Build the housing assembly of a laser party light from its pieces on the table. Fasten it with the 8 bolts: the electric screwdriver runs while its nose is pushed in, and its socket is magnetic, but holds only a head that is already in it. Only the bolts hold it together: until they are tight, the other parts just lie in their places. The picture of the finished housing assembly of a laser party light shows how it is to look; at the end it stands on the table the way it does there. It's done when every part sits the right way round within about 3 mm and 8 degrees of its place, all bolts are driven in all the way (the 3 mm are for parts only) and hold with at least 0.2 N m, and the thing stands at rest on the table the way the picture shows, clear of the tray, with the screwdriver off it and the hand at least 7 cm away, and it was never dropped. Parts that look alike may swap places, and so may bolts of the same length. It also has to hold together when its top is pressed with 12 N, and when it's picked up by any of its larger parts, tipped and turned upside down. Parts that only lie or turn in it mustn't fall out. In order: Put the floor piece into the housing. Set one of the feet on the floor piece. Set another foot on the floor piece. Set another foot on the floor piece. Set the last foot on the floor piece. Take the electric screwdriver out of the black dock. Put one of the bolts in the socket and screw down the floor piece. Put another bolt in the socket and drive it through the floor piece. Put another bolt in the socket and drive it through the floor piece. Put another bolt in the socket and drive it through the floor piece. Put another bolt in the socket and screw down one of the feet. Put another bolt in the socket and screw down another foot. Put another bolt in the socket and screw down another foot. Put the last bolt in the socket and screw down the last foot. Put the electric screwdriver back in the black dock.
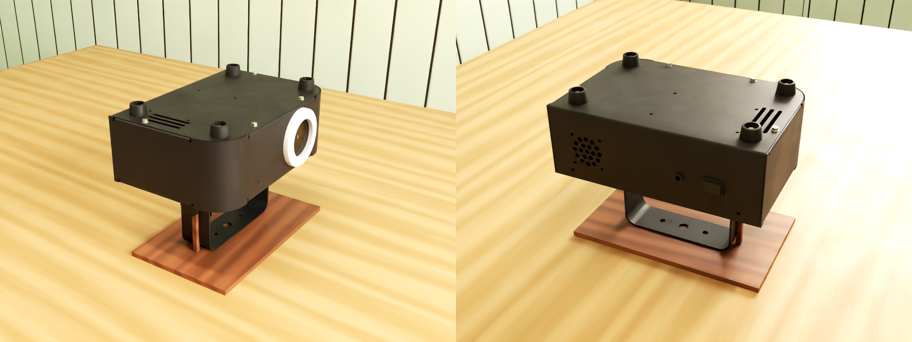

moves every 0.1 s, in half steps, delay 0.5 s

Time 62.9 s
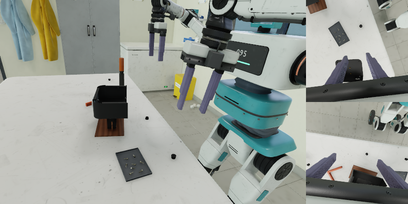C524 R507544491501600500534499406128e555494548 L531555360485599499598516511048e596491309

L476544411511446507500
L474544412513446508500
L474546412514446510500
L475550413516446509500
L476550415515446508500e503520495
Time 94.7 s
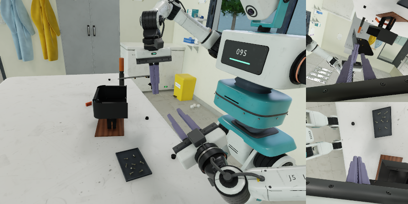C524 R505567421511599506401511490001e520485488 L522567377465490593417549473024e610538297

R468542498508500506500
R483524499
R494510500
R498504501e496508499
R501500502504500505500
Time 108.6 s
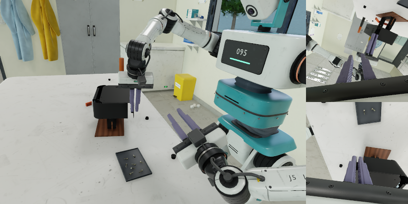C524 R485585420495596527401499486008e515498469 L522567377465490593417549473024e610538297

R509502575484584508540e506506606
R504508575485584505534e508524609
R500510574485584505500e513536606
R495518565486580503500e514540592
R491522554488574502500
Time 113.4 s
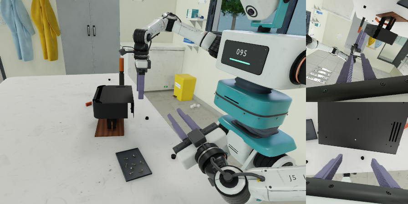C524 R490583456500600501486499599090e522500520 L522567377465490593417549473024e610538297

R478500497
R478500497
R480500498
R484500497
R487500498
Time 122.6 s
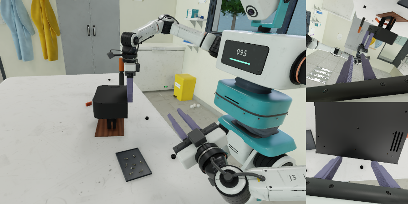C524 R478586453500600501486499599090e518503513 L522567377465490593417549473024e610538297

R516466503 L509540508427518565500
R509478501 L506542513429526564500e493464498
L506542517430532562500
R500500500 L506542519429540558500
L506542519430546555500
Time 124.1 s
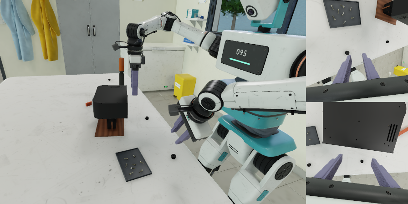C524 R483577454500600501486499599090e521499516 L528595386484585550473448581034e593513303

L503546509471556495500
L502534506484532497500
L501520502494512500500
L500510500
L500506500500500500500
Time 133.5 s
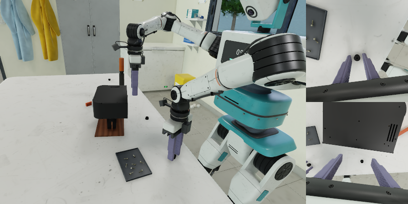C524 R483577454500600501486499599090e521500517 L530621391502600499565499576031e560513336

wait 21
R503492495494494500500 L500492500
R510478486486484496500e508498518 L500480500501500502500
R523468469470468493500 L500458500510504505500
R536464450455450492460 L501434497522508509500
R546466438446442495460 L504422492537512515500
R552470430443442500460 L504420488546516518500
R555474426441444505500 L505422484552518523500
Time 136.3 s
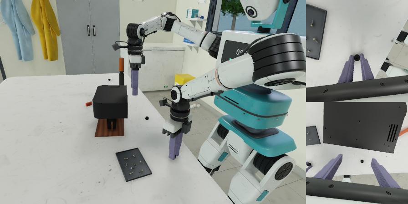C524 R483577454500600499484501599090e521500517 L530620391502600499565499576019e560513336

R557478426438446510500 L507422483553518524500
R557480426436450516461e515546531 L507424483551518527500
R559480425435454520500 L504424482550516529500
R558480423434460524500 L506424481553516533500
R558482423431466528500 L506424481554514535500
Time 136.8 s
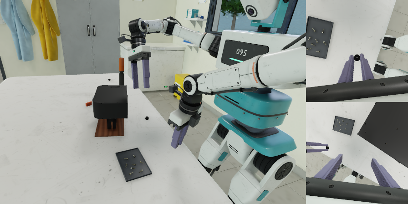C524 R493569440513592462445538574090e525507528 L530603389491597524572489569019e576508316

R557484424430470530500 L504424482552512535500
R555486424431474532500 L502424487551510538500
R554486423431480534500 L500428494553508539500
R551486421434488535500 L497432503553506539500
R543488433444494529500 L492444509545504533500e500538506
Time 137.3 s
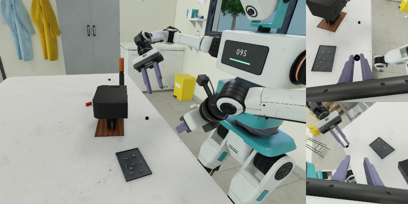C524 R508563419526561425416552513031e527520535 L532582384476569568586483548019e609523296

R531492449458496520500 L491462516532502525500
R517496469477498512500 L493480517520500514500
R506498487491500505500 L497494510
hold
hold
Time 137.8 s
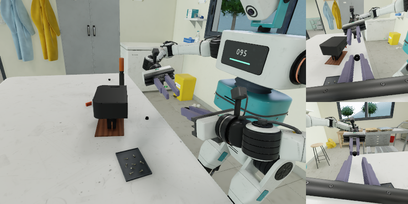C524 R523559398533515407406517469030e526541530 L533563381466520592594495535019e625536295

hold
hold
hold
hold
hold
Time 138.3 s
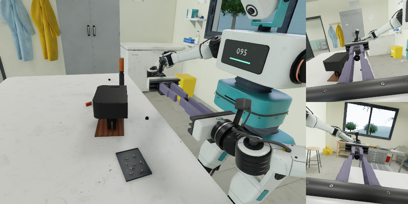C524 R527558390534500406406501466030e527552525 L531557383466501594594501534019e623541296

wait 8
R501500497
R504500492
R506500485
R506498479
R506498479
R505498484
R503500490
hold
hold
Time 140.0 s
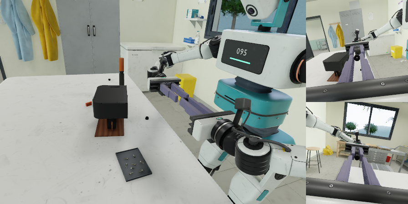C524 R528558389534500406406501466030e526553524 L531558383466501594594501534019e623541296

R502500499500500500470
Re496494501
R500500500
hold
hold
hold
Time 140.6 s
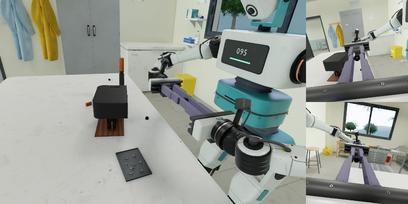C524 R529557385534500406406501466030e524553521 L531558383466501594594501534019e623541296

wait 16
L500500500500500500515
L500500500500500500511
hold
hold
hold
R498500507 L503500495
R493502517503500501500 L505500490
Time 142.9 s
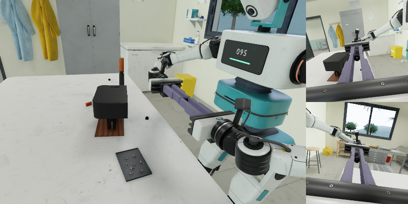C524 R529557385534500406406501466017e524553521 L531558383465501594594501535019e623541296

R479502537510500505500 L506500485
R460504556520498510500 L505500484
R443506568528498514500 L504502488
R433508571530498515500
R427508571533500516500 L499500498
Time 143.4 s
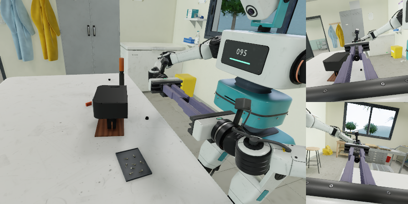C524 R529557385534500406406501466017e524552521 L532558383466501594594501534030e623541296

R427508571535500516500
R425508572535498516500
R424508570533498516500e492456496
R424508568533498516500
R422508569533498516500
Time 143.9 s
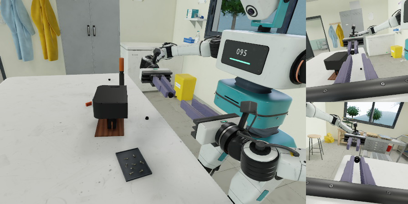C524 R517558400534521408406498465017e526539530 L533558380465501594594501535030e625540295

R422510569533496516500
R420510569535496516500
R419510567535496516500
R421510567535498516500e479466463
R421512567535498516500
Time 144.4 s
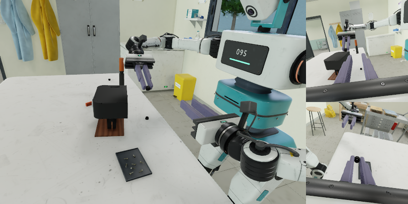C524 R496560420529552420407495463017e525527532 L533558380466501594594501534030e625540295

R419512567536496518500
R419516567536494518500
R419516567537494515500
R419518567537496517500
R419522566539496516500
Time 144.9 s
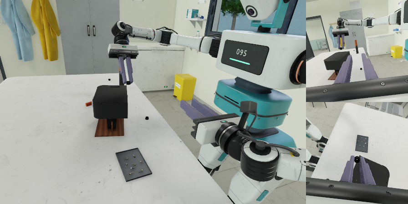C524 R475562439522578441409495459017e520519524 L533558380465501594594501535030e625540295

R426530561539494516500
R434536554539494516500
R452536539530494513500
R473530520518496509500
R487522506
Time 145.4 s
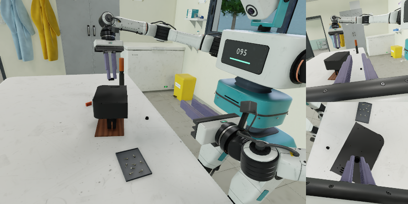C524 R453565458511595470411496455017e514513509 L533558380465501594594501535030e625540296

R496514499503498501500
hold
hold
hold
hold
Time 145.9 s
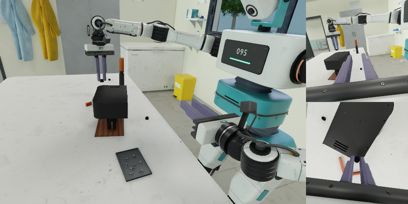C524 R438573471501600498413500451017e510513494 L533558380465501594594501535030e625540296

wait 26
R502502499
R501506497
R503510495
R504514492
R503514495
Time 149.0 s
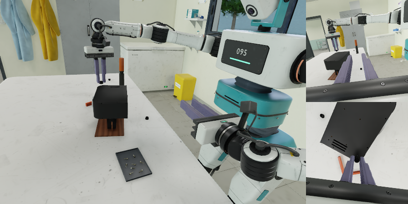C524 R438575470500600499413500450017e510514493 L533558380465501594594501534030e625540296

R501512497
R499508498
R499504498500500500514
R500504500500500500513
hold
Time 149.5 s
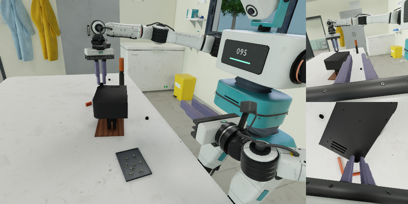C524 R439577469500600500413500450017e510515494 L533558380466501594594501534030e625540296

hold
hold
hold
hold
hold
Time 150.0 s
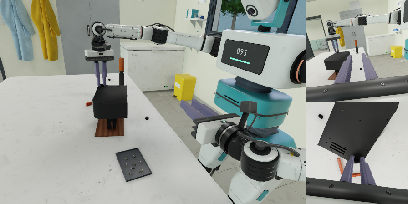C524 R439579469500600500413500450029e510515494 L533558380465501594594501534030e625540296

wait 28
R500492500
R500480500
R506460498
R514440497500502500500
R535434499500504500500
R561442498500506500504e525460574
R582464500500506500500
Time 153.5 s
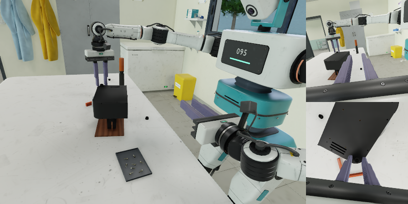C524 R439578469500600500413500450030e510515494 L533558380465501594594501534030e625540296

R597488499499508498500
R601510498499508498500 L500500500
R602526495499508498500
R597540494499508496500
R592550496499508496500
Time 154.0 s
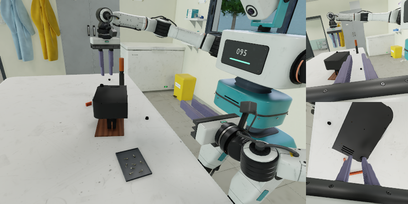C524 R448563469499600500412499453031e513507503 L533558380466501594594501534030e625540295

R585562496499506496500e525518542
R579572496499506498500
R571578497499506498500
R561586498499504498500
R550592498499504498500
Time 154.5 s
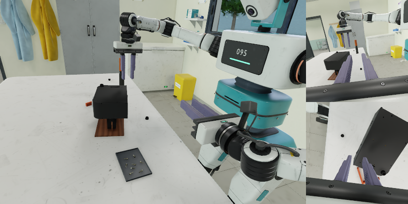C524 R475568468499600500409499460034e522508525 L533558380466501594594501534030e625540296

R541596497499504498500
R529596499
R519594500499502498500e494524496
R513578500 Le496496499
R504550501
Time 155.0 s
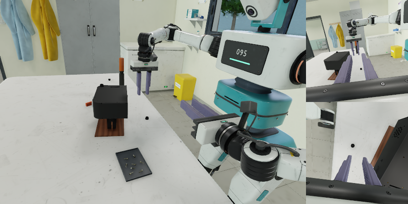C524 R494589467499600500407499464034e528514534 L533558380466501594594501534030e625540295

R502526499
R500514500
hold
hold
hold
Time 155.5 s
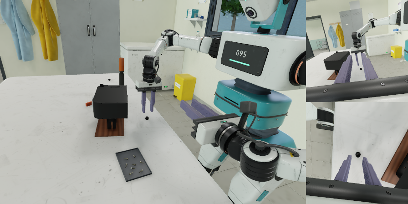C524 R500613467501600500406501466034e526522533 L533557380466501594594501534030e625540295

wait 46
R499506498
R499514496
R498520494
R496526495
R497522497
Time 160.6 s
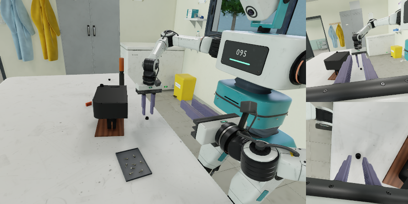C524 R500615467500600500406500466034e526523533 L533558380466501594594501534030e625540295

R500514500
R502508499
hold
hold
R500500500500500500466
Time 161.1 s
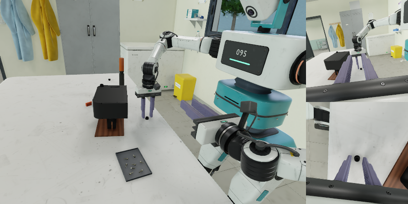C524 R499620466501600500406501466034e524524531 L533558380465501594594501534030e625540295

hold
hold
hold
hold
hold
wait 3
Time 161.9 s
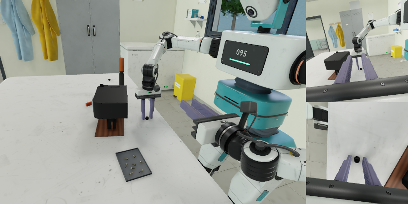C524 R499622466500600500406500466034e524525530 L533558380465501594594501534030e625540295

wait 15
R500492500
R500480500
R498456501
R494430502500502500500
R488410502500506500500
R480402503500508500500
R470400506500510500500
R461404511502512499500
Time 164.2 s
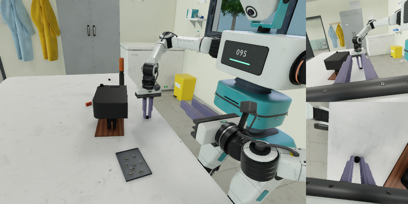C524 R499620466500600500406500466018e524524531 L533558380466501594594501534030e625540295

R451410517502514499500e500468494
R441414520502516499500
R431422519500518500500
R424434519500520500500
R420456521501520502500
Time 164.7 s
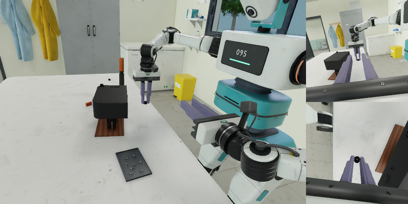C524 R495596467500600499404499472018e528518534 L533558380466501594594501534030e625540295

R420484521501522502500
R440508516501518502500
R465522510501510502500
R487522504
R496514501501502502500
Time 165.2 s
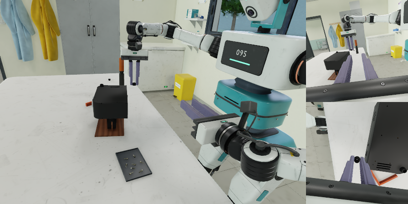C524 R478574472501600499401501487018e526511530 L533558380465501594594501534030e625540295

hold
R500504500
R500502500
hold
hold
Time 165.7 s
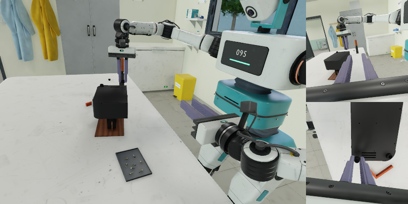C524 R465574475500600499400500500018e522511525 L533558380465501594594501535030e625540295

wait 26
R499502498
R501504496
R500510494
R499514492
R499514492
R498512494
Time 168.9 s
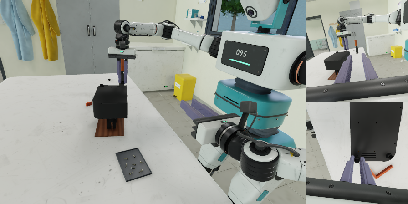C524 R465575475500600499400500500018e522511525 L533558380466501594594501534030e625540295

R499508498
R500506500
R500504500500500500515
R500502500500500500512
hold
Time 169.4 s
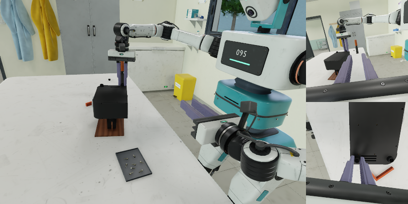C524 R465578474500600500400500500018e521512524 L533558380466501594594501534030e625540295

hold
hold
hold
hold
hold
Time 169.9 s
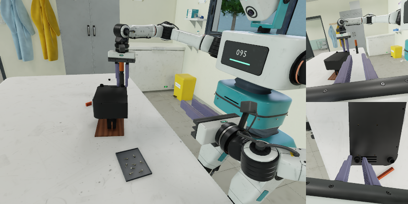C524 R465579473500600500400500500033e521512524 L533558380465501594594501534030e625540295

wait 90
R500498500 L500498500
R500490500e501488497 L500486500
R500474500 L500472500
R500450500 L500466500
R500428500 L500468500
R500410500 L500480500
R502404499
R502420499
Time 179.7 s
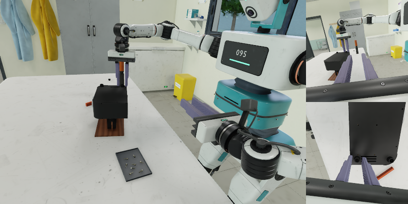C524 R465578474500600500400500500030e521512524 L533556380465501594594501534030e625540295

R500446500
R500474500
R500492500
hold
hold
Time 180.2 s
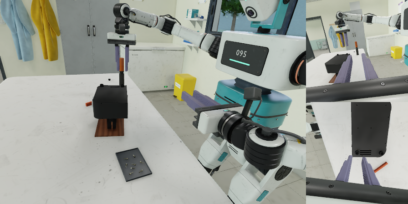C524 R465556473499600499400499500030e522505522 L533550380465501594594501535030e626538295

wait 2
R501500502 L501500502500502500500 B500500497
R503500508500502500500 L497500505 B500500492
R505500520500504500500 L493498511500504500500 B500500484
R508502529500506500500 L491498516500506500500 B500500477
R509502533500506500500 L490500520500506500500 B500500470
R511500532500506500500 L490500520500506500500 B500500463
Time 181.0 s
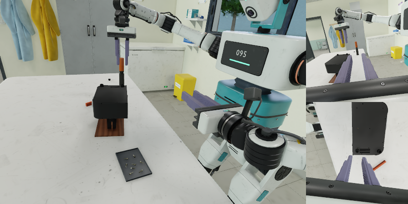C524 R465551473500600499400500500030e522502520 L533550380466501594594501534030e626538295

R513498532500506500500 L490500520500506500500 B500500456
R513498532500506500500 L492500520500506500500 B500500450
R514500529500506500500 L494500521500504500500 B500500445
R515500526500506500500 L496500518500504500500 B500500440
R517500524 L497500516500504500500 B500500435
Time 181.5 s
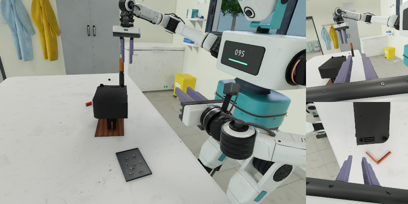C524 R470551489500600500401500511030e531503531 L528550389476501597597501524030e612539296

R515500520499504498500 L497500516500504500500 B500500430
R515500518500504500500 L499500515498504501500 B500500426
R516500516500504500500 L499500515498504501500 B500500423
R515500512500504500500e513496506 L500498513500504500500e487494511 B500500421
R511500509 L501500510 B500500419
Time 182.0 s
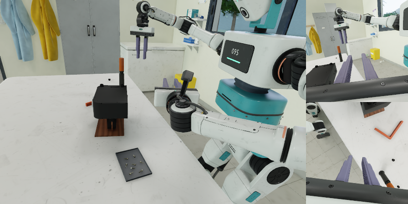C524 R489551525499600500407499536030e557505551 L520550413501501600600501499030e579541303

R509500508500502500500 L503500508 B500500417
R508500506 L502502506500500500500 B500500416
R508498504 B500500416
B500500417
R500500500 B500500418
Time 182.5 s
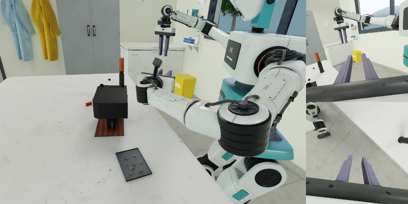C524 R525551561499600500422499563030e598506566 L519550446533501594594501467030e541541323

R495500497 L499500498 B500500420
R493500498 L499500496 B500500422
R491500499 L496500495 B500500425
R489500498499498498500 L494500494500498500500 B500500428
R485500499 L493500492500496500500 B500500432
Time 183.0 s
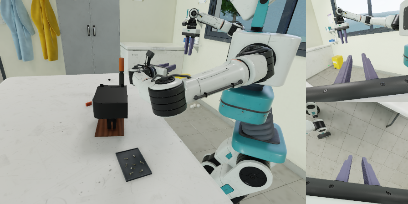C524 R572551585499600500447499585030e643506566 L529550478561501579579501439030e510541354

R481500500500496500500 L492500490500496500500 B500500437
R477500499500496500500 L490500491500496500500 B500500443
R475500500500496500500 L488500489500496500500 B500500448
R473500503500494500500 L486500490500494500500 B500500454
R473498503 L486498490500494500500 B500500460
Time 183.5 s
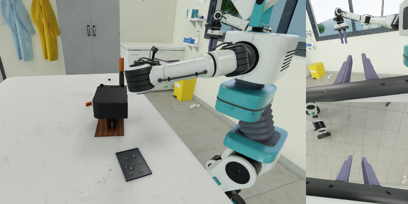C524 R617551592499600500473500596030e679505554 L545550501581501558558501419030e492541388

R470498504502496499500 L485498488500496500500 B500500466
R468500505502494499500 L483500487500496500500 B500500473
R468502506500494500500 L481500487500494500500 B500500480
R467500507500494500500 L481500487500492500500 B500500488
R465500508500492500500 L483500487500494500500 B501500495
